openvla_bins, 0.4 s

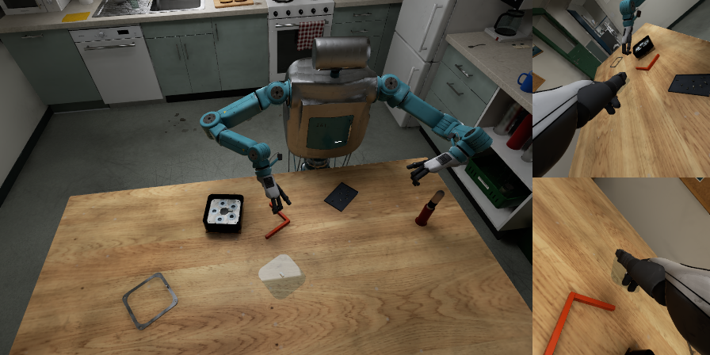R 28 105 1247, 4 66 75, 32 70 -64, 0, tips 65 96 80, 23 80 105, 5 84 111. L 587 15 1153, -11 70 71, 94 -17 31, 0, tips 64 -95 80, 23 -80 105, 5 -84 111. Base. Camera 1902, -3 -67 -75

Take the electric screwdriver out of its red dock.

128 128 128 128 128 128 0 128 128 128 128 128 128 128 128 128 128 128 128 128 128 128 0 128 128 128 128 128 128 128 128 128 132 184 138
